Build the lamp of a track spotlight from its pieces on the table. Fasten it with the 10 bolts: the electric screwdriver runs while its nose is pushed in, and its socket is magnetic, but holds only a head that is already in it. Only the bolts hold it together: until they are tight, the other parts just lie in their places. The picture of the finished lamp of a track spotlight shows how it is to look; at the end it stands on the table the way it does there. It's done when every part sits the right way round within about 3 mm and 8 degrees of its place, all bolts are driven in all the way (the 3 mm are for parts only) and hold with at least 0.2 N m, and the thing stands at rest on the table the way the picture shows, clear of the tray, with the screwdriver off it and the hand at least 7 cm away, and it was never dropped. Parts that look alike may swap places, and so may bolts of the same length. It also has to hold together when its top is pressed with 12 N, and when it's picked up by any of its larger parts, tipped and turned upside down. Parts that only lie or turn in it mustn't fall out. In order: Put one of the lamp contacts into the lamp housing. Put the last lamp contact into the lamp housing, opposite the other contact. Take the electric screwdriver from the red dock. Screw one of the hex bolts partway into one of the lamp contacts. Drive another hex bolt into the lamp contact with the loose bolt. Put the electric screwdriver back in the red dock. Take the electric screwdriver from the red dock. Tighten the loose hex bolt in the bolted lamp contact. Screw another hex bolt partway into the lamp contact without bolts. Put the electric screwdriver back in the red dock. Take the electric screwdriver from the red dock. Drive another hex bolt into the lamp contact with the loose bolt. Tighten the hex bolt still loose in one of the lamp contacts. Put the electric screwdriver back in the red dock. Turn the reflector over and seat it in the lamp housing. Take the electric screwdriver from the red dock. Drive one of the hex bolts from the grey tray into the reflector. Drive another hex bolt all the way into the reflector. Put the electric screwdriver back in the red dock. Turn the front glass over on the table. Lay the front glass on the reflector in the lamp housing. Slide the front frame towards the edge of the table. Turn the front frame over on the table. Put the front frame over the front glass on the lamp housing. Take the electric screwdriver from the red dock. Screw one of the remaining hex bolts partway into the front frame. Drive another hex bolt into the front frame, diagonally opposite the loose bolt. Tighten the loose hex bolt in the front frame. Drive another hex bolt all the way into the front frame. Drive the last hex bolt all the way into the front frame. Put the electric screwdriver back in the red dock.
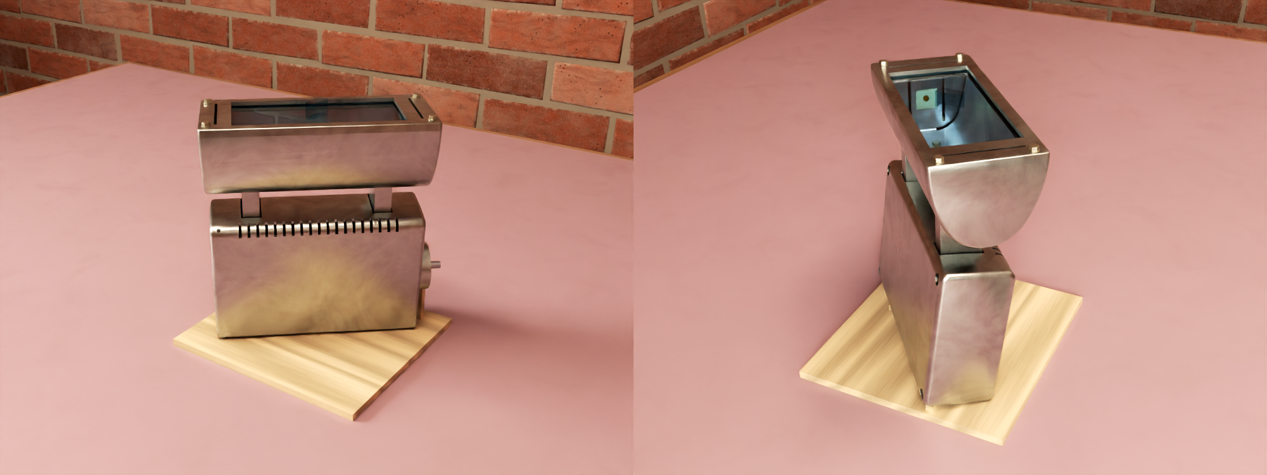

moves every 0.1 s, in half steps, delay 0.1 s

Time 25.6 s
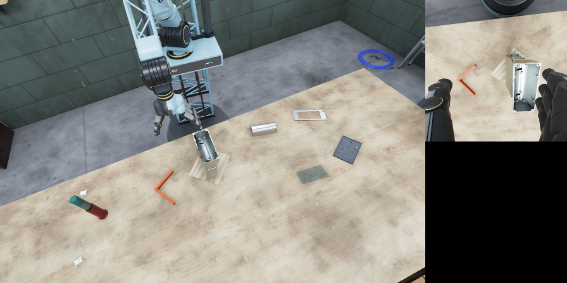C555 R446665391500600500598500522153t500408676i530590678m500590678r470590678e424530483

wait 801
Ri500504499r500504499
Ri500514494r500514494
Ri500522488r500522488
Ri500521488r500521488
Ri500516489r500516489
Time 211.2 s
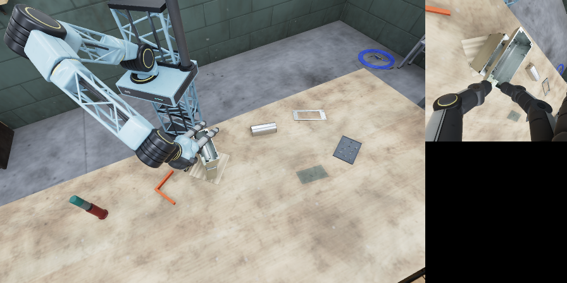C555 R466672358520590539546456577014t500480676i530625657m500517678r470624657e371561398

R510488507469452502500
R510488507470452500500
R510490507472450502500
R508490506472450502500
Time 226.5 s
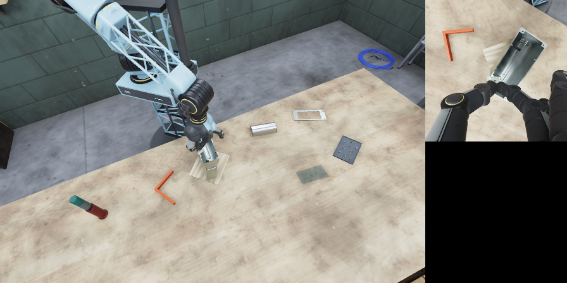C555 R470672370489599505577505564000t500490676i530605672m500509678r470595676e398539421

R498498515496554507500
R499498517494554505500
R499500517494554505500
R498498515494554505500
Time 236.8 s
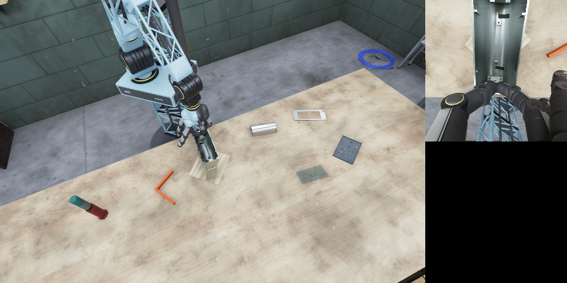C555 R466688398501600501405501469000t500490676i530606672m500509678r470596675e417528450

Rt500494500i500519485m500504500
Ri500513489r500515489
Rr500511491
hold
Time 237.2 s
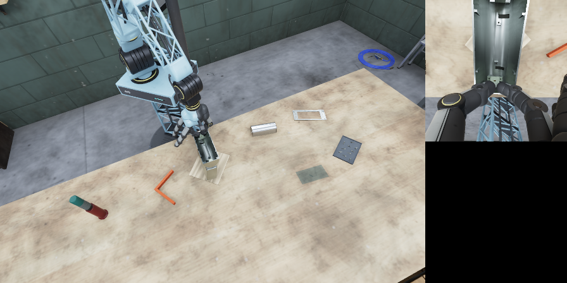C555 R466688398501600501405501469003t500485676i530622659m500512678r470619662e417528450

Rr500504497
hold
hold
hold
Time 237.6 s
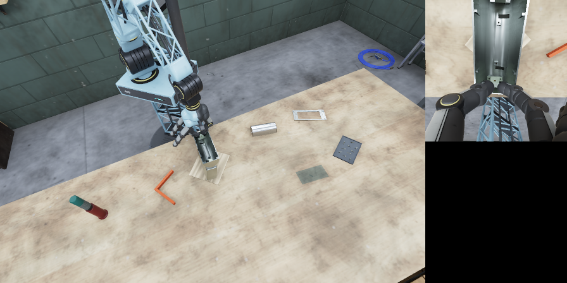C555 R466688398501600501405501469005t500485676i530625657m500512678r470625657e417528450

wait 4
R499498501
R499494501t500499500m500503500
R500488500
R500484500t500497500m500505500
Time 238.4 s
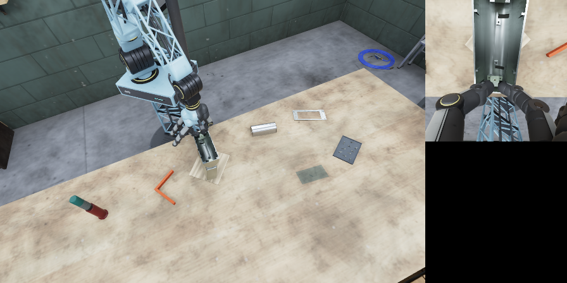C555 R466687398501600501405501469007t500484676i530625657m500514678r470625657e417527451

R500480500t500497500m500503500
R500478500501500501500t500496500m500503500
R500478500t500496500m500503500
R500482500
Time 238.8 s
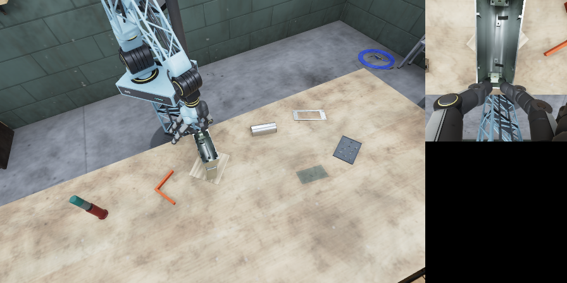C555 R466682398500600501405500469014t500480676i530625657m500518678r470625657e415526453

R499488499t500497500m500503500
R499494499
R500498500
hold
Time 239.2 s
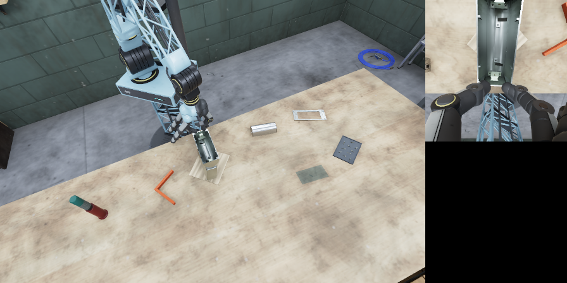C555 R466681398500600501405500469020t500478676i530625657m500521678r470625657e414525455

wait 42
R500494500
R500488500
R500482500
R500478500
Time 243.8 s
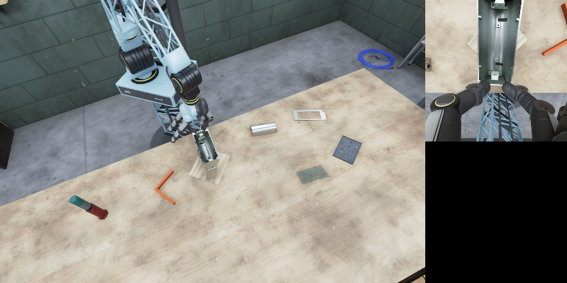C555 R466679398500600501405500469020t500478676i530625657m500521678r470625657e413525456

R500478500
R499480501
R499488501
hold
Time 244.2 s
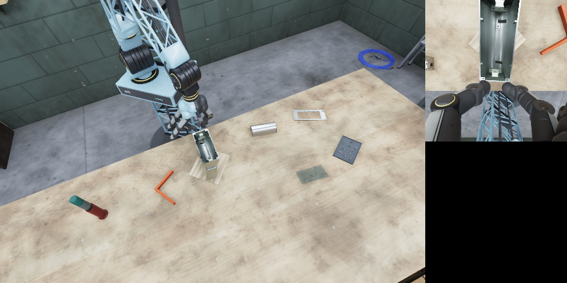C555 R466675398500600501405500469020t500478676i530625657m500521678r470625657e411524459

hold
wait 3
R499500499 B500500498
R494498497500502500500 B500500491
R486498491500504500500 B500500481
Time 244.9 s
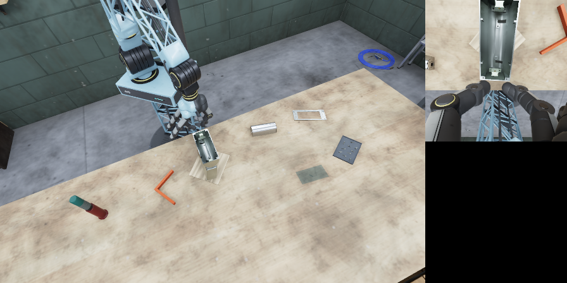C555 R465675398500600501405500469020t500478676i530625657m500521678r470625657e411524458

R475500485500506500500 B500500472
R470500482501508499500 B500500463
R468500483501508499500 B500500454
R465500483500508500500 B500500446
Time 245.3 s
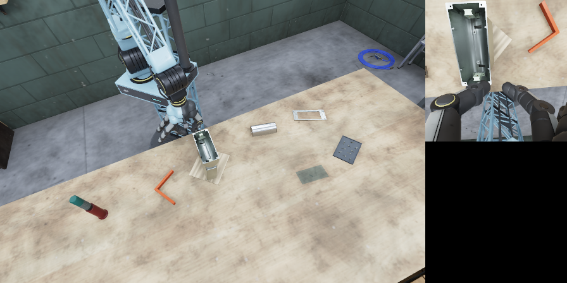C555 R450674389501600502401501483020t500478676i530625657m500521678r470625657e404524457

R466500487499508501500 B500500440
R472500491500506500500 B500500434
R476500495500506500500 B500500430
R477500496 B500500427
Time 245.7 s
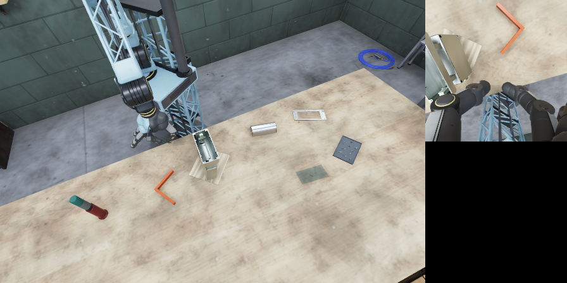C555 R421675379501600502400501507020t500478676i530625657m500521678r470625657e393523456

R483498499499504501500 B500500425
R487498498 B500500424
R493500498500502500500 B500500424
B500500426
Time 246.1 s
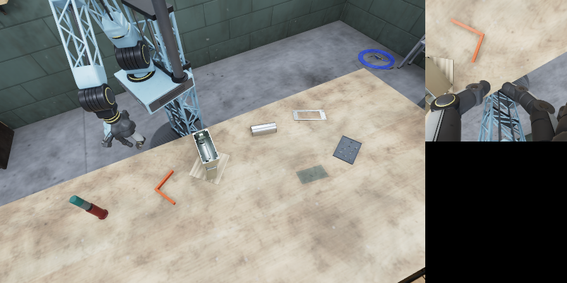C555 R389674377501600501405500532020t500478676i530625657m500521678r470625657e382523458

R504500502 B500500430
R511498500500498500500 B500500435
R517500498500496500500 B500500440
R520500495500494500500 B500500447
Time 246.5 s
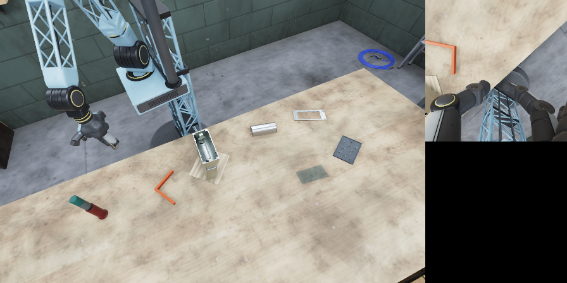C555 R364674381501600501413501550020t500478676i530625657m500521678r470625657e373523462

R523500495499494501500 B500500455
R527500494499494501500 B500500463
R530500491500492500500 B500500472
R533500488500492500500 B500500482
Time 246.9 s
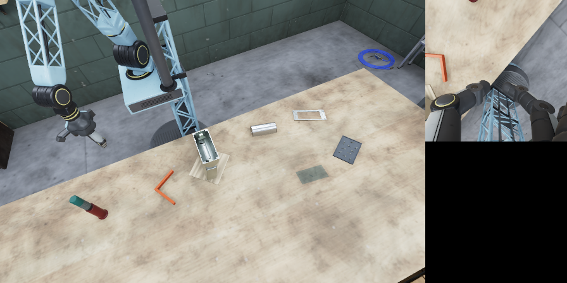C555 R354675384501600501418501557020t500478676i530625657m500521678r470625657e370523464

R536500489500492500500 B500500492
R536498489500492500500 B497500498
R529498490500494500500 B489500500
R521500494500496500500 B479500501
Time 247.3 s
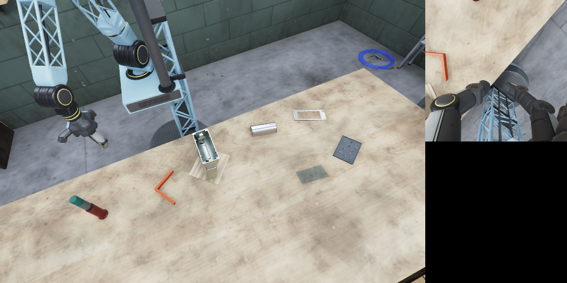C555 R359675383501600501416500554020t500478676i530625657m500521678r470625657e373524464

R516500499 B470500501
B462500501
R499498501 B455500500
B448500500
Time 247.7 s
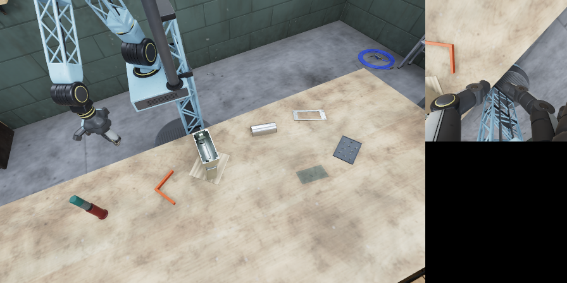C555 R375675387501600501415500553020t500478676i530625657m500521678r470625657e388524468

B441500500
B436500500
B433500500
B431500500
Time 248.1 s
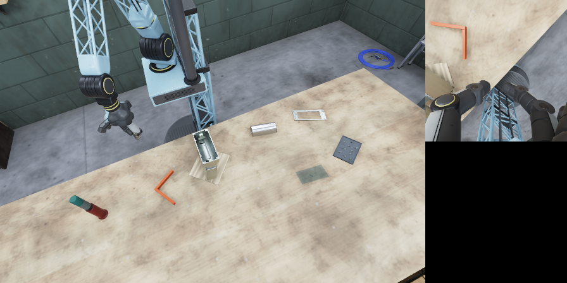C555 R399674394501600501415500553020t500478676i530625657m500521678r470625657e414524476

B431500500
B431500500
R500500500 B433500500
B436500500
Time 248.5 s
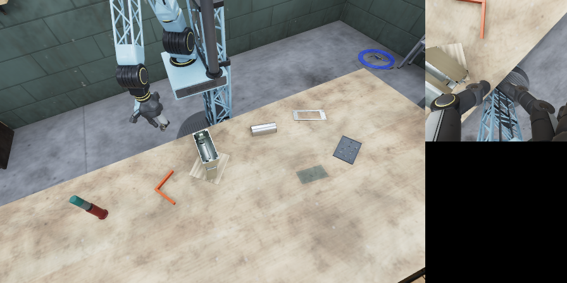C555 R428674403501600501415500553020t500478676i530625657m500521678r470625657e442524485

B440500500
B445500500
B452500500
B460500500
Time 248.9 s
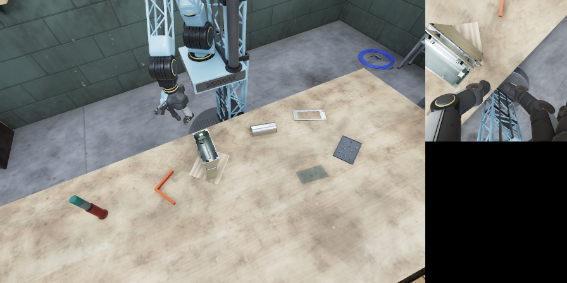C555 R452674411501600501415500553020t500478676i530625657m500521678r470625657e465524492

B468500500
B477500500
B486500500
hold
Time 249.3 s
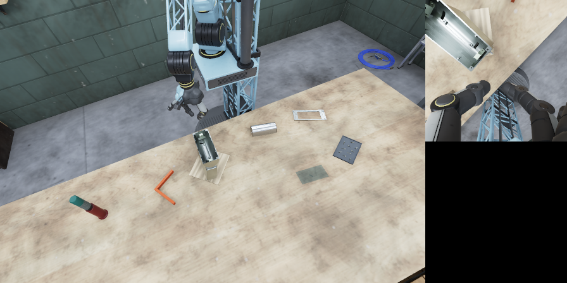C555 R464674415501600501415500553020t500478676i530625657m500521678r470625657e475524496

R501500499499498499500 B500500505
R510500496499496499500 B501500513
R523500495500494500500 B500500523
R531500493501494501500 B500500531
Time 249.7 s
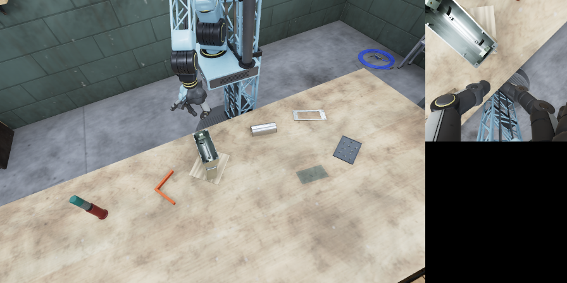C555 R469674414501600500413501549020t500478676i530625657m500521678r470625657e477524495

R533500494500494500500 B501500539
R531500495500492500500 B501500546
R530500497500492500500 B500500553
R530500497500494500500 B500500559
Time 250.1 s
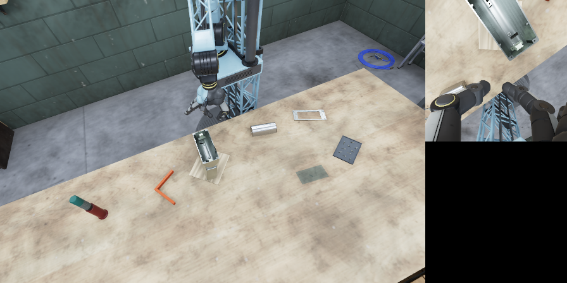C555 R491675410501600501406501533020t500478676i530625657m500521678r470625657e485524491

R527500500500494500500 B500500564
R523498501500494500500 B500500569
R520498504500496500500 B500500572
R517500503500496500500 B500500575
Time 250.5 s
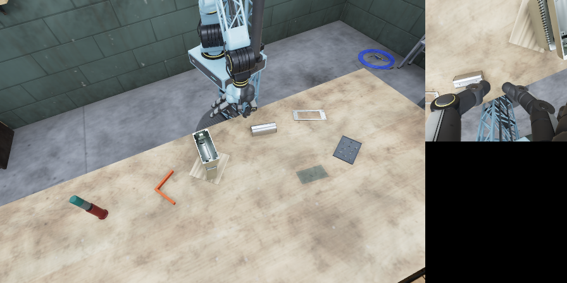C555 R522674412501600501400500509020t500478676i530625657m500521678r470625657e496524488

R513500505 B500500577
R510500505500498500500 B500500578
R507500504 B500500577
B500500576
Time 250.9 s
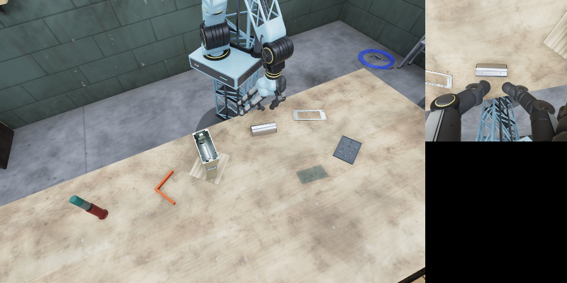C555 R553674421500600501401500484020t500478676i530625657m500521678r470625657e508524489

R497500500 B500500574
R494500497 B500500571
R492500494501502499500 B500500567
R488500492501504499500 B500500562
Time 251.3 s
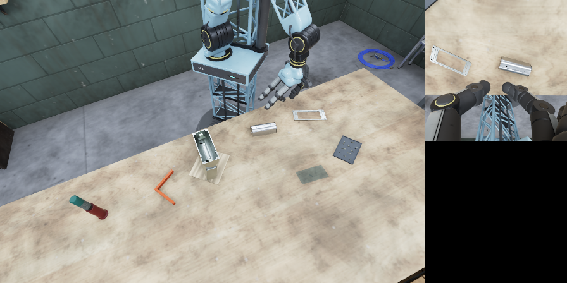C555 R576675435500600501407500463020t500478676i530625657m500521678r470625657e517524491

R485500490500504500500 B500500556
R482498487499504499500 B500500549
R481498482499506499500 B500500542
R479500481500506500500 B500500535
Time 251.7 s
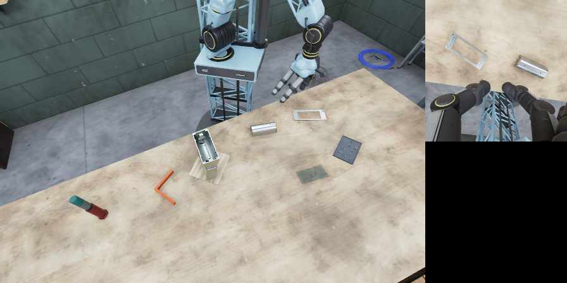C555 R589674446500600501413501451020t500478676i530625657m500521678r470625657e523524494

R479500481500506500500 B500500527
R480500478500506500500 B500500519
R475498476500508500500 B500500510
R477500475500508500500
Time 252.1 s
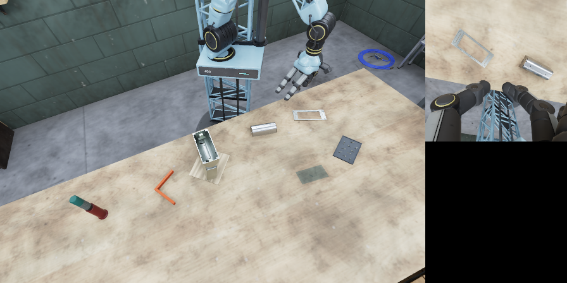C555 R591674448500600501414501449020t500478676i530625657m500521678r470625657e524524495

R478500479500506500500
R484500485500504500500
R490498493500504500500
hold
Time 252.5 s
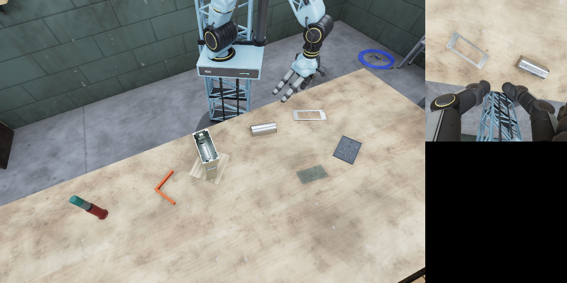C555 R587675445500600502412501453020t500478676i530625657m500521678r470625657e523524495

R499500499
hold
R500500500
hold
hold
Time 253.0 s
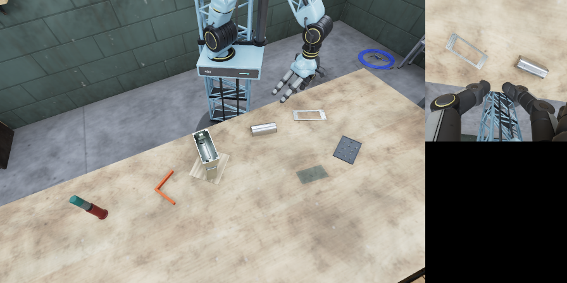C555 R587674444500600502412501453020t500478676i530625657m500521678r470625657e523524494

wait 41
Rt500494502i500497502m500505502r500497502
Rt500475507i500488509m500525506r500489509
Rt500453506i500477516m500541505r500477515
Rt500439499i500475516m500557500r500471517
Ri500477513m500541497r500476513
